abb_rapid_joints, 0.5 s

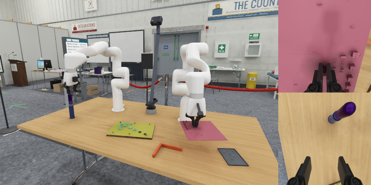R joints 16 -6 -28 115 -14 74 85, 476 -470 274, -8 -17 -98, -100 5 8, 52. L joints -15 -10 -2 141 -3 48 7, 428 451 154, 0 2 -100, 38 -92 -2, 6. Camera 1371 569 547, -87 -44 -23, -45 89 -1
T_ROB_R: MoveAbsJ [16.2,-6.4,-28.2,115.4,-14.0,73.5,85.3], vmax, fine, tool0;
T_ROB_R: g_MoveTo 51.7;
T_ROB_L: MoveAbsJ [-15.2,-10.5,-2.3,141.3,-2.7,48.4,6.6], vmax, fine, tool0;
T_ROB_L: g_MoveTo 6.3;

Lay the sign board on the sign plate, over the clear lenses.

T_ROB_R: MoveAbsJ [11.5,-11.1,-40.2,119.9,-9.8,69.5,78.6], vmax, fine, tool0;
T_ROB_L: MoveAbsJ [-7.2,-9.2,3.7,139.8,-1.4,48.7,-2.3], vmax, fine, tool0;
T_ROB_L: g_MoveTo 0.0;
